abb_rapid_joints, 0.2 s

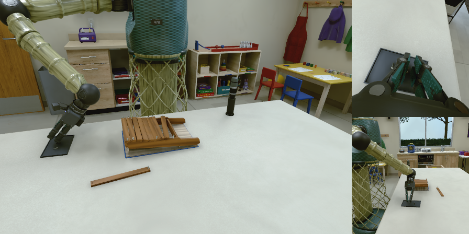R joints 80 50 60 103 48 91 -30, 667 -427 43, 10 -66 -74, -99 -14 0, 13. Torso joints 789. Base. Camera 1463 5 517, -89 8 -45, 8 100 2
MoveAbsJ [80.0,49.6,60.0,103.1,48.3,91.0,-30.0], vmax, fine, tool0;
g_MoveTo 13.4;
Set_torso [788.6];
Set_base [0.0,0.0,0.0];

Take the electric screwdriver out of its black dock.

MoveAbsJ [80.7,52.2,61.3,103.9,50.9,86.6,-32.8], vmax, fine, tool0;
